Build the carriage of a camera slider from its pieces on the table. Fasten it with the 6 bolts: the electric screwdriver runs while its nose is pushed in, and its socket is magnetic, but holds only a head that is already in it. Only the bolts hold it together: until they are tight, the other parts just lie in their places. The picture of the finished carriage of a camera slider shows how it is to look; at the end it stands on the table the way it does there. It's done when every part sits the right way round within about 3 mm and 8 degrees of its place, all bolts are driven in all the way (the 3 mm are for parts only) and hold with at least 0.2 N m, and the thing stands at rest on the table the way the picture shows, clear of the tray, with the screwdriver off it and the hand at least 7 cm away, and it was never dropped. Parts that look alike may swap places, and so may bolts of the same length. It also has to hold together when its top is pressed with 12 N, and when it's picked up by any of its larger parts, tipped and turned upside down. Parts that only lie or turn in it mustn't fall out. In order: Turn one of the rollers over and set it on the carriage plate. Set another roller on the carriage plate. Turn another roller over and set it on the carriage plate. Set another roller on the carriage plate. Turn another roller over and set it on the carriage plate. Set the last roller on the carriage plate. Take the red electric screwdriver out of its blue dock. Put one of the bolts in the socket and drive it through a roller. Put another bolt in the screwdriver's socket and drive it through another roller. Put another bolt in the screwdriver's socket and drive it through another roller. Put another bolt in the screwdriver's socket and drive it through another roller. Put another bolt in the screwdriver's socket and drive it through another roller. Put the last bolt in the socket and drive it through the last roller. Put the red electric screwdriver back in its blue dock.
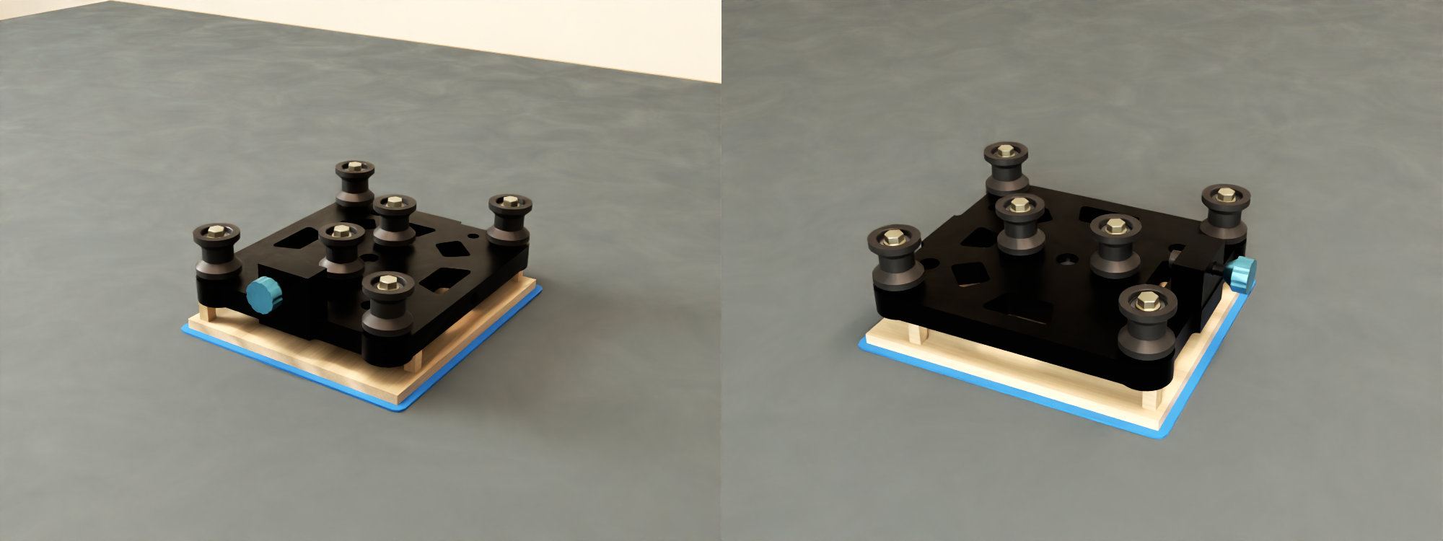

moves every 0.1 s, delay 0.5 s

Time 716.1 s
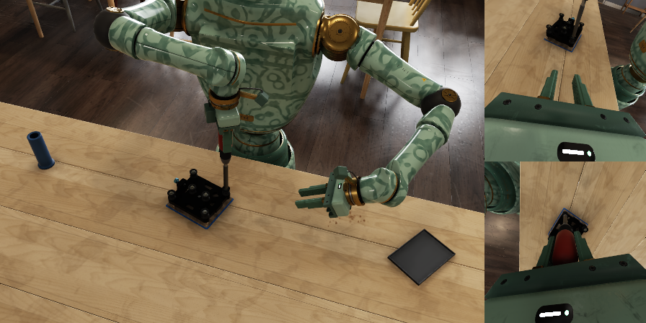C545 R493679439501600500523500403034e429620471 L539709420418551525529500596030e628662462

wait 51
R500500501
R500501501
R500503500
R500504500
R500504500
hold
R500503500
hold
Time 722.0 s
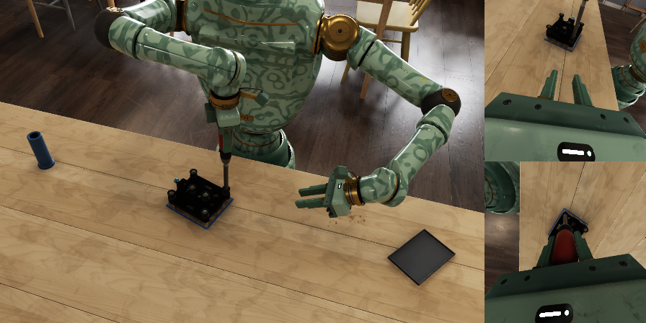C545 R493679439501600500524500403034e429620471 L539709420418551525529500596030e628662462

R500503500
hold
hold
hold
